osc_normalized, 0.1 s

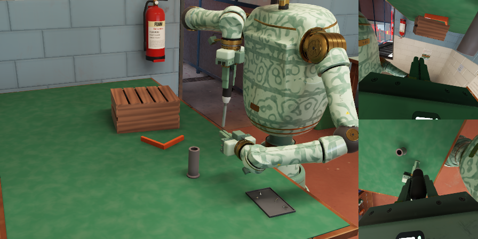R 364 129 340, 0 0 -100, -87 -50 0, 31. L 370 129 152, 0 -100 0, 100 0 0, 2. Base. Camera 1082 1272 741, -39 -84 -37, -91 42 2

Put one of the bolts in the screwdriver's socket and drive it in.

[0.003, -0.006, -0.012, 0.000, 0.000, 0.000, 1.00, 0.000, 0.000, 0.000, 0.000, 0.000, 0.000, 0.93, 0.000, 0.000, 0.000]
